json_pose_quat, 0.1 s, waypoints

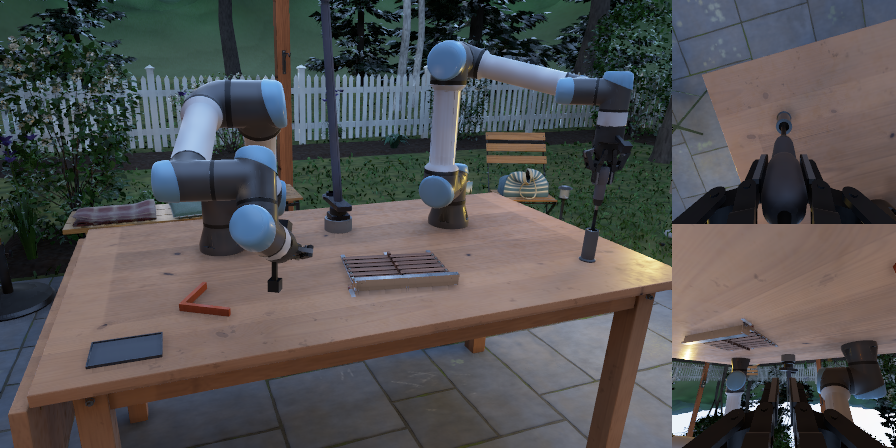R 604 -320 178, -74 43 -52, -51 -86 0, 11. L 512 650 269, 3 -1 -100, -26 -97 0, 34. Camera 1639 -570 612, -90 31 -32, 32 95 1
{"right": {"position": [0.604, -0.320, 0.178], "rotation": [0.130, -0.841, 0.228, 0.473], "gripper": 0.011}, "left": {"position": [0.512, 0.650, 0.269], "rotation": [0.002, 0.991, -0.131, 0.016], "gripper": 0.034}}

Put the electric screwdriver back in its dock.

{"right": {"rotation": [0.130, -0.841, 0.228, 0.474], "gripper": 0.010}, "left": {"position": [0.511, 0.651, 0.219], "rotation": [-0.004, 0.991, -0.131, 0.016], "gripper": 0.024}}
